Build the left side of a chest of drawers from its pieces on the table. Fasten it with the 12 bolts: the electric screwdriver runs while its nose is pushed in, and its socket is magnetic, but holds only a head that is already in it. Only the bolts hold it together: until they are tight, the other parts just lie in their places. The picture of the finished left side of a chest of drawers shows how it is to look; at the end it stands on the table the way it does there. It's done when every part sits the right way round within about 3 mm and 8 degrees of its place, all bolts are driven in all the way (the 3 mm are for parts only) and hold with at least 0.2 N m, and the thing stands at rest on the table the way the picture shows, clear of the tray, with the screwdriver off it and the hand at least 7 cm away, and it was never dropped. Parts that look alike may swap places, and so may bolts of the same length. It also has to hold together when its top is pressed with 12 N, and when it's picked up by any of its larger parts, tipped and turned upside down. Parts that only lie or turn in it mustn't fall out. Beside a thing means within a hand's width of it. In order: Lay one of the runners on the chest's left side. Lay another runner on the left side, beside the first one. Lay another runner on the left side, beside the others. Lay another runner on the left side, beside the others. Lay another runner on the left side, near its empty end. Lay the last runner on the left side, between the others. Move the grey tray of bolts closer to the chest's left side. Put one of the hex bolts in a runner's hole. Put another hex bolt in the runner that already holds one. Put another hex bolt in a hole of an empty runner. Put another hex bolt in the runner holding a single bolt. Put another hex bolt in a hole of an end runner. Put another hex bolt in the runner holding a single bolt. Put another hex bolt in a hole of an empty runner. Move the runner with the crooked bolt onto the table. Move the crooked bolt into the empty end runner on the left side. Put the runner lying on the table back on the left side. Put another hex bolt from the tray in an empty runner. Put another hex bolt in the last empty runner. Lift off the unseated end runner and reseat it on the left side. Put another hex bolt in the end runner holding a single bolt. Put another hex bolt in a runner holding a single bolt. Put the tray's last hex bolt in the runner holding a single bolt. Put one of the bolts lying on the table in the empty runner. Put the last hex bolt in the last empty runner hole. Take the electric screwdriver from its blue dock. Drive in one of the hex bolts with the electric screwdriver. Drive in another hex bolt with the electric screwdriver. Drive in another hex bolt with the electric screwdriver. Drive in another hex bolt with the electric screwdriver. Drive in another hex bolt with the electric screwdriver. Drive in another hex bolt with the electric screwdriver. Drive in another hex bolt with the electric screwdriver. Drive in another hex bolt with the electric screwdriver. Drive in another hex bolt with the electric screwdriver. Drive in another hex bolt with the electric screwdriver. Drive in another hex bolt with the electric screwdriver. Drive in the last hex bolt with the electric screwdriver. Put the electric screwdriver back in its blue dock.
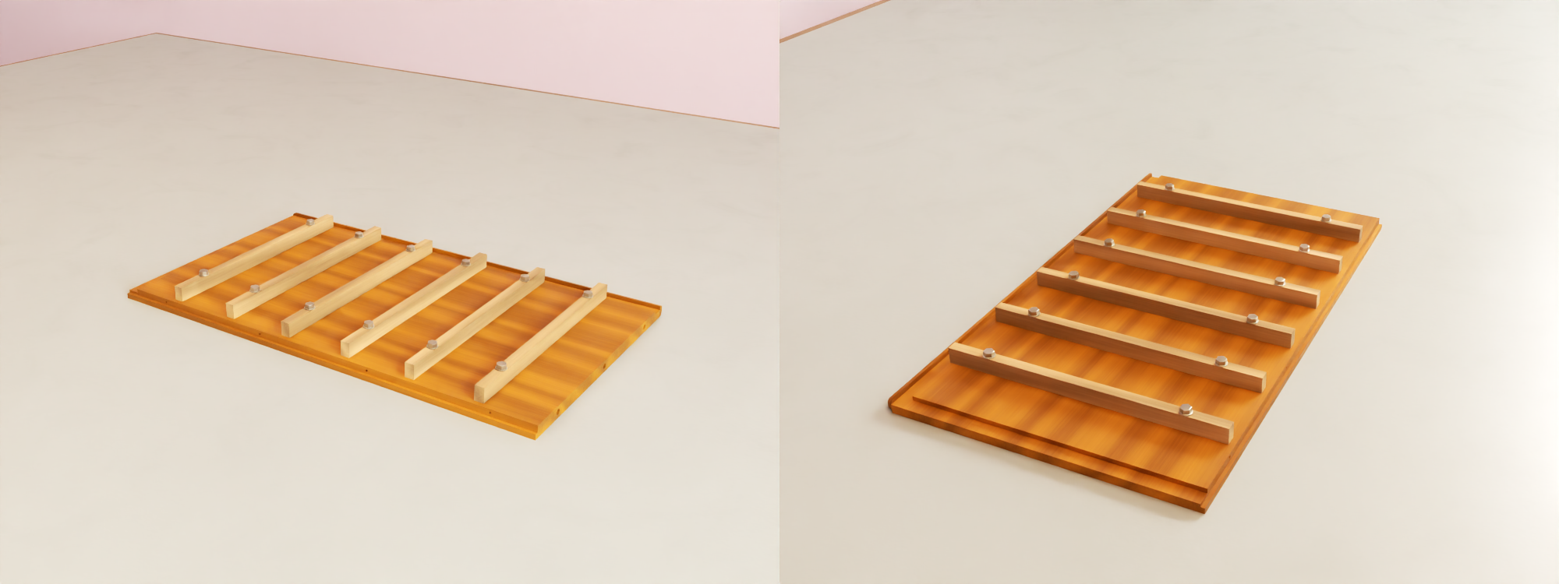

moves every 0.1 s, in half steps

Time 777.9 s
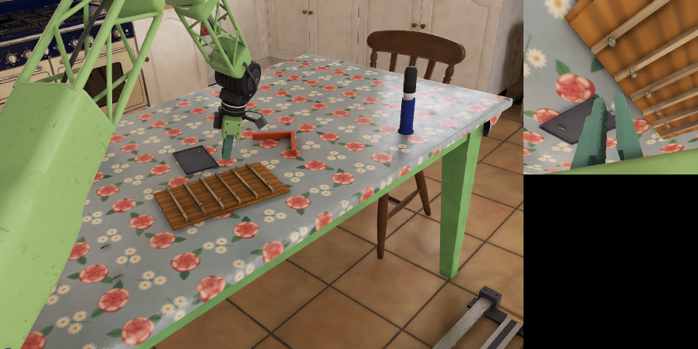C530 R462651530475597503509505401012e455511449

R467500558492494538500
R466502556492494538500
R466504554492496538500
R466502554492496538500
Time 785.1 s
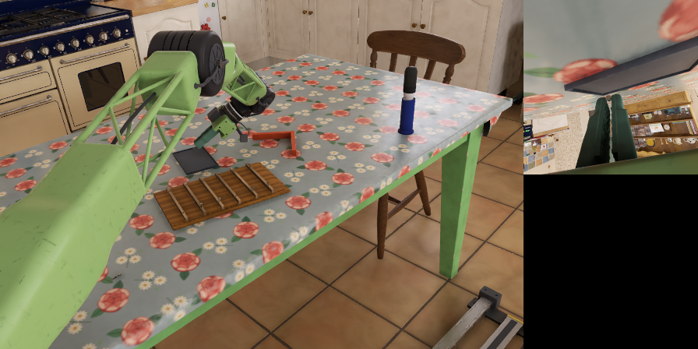C530 R435654559419557485519500402006e458562470

R513468466503500481500
R523482454506500473500
R528490445509502466500
R533496438510502462500
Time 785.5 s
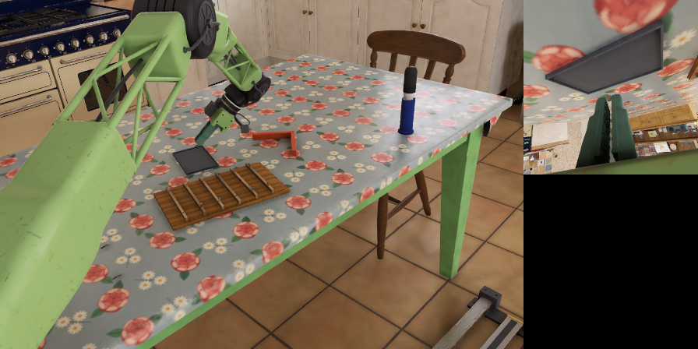C530 R438649551429569488518501402006e456541464

R532500434508502460500
R532504434508502458500
R532504436508502458500
R535500438510502460500
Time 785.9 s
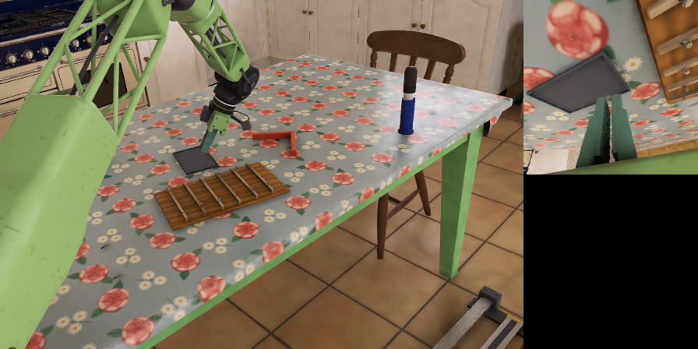C530 R446649536453588495516503401006e452518454

R535500440510502460500
R535500440508502460500
R535500438508502460500
R537500438508502460500
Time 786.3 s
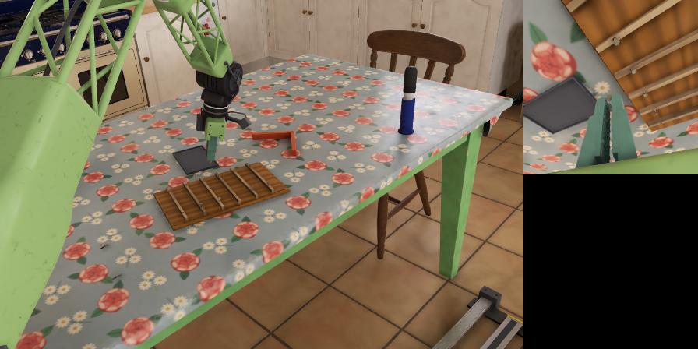C530 R453650523480598502515506401006e447503445

R535498440508504460500
R532500446507504465500
R528500449507502468500
R525498454506502473500
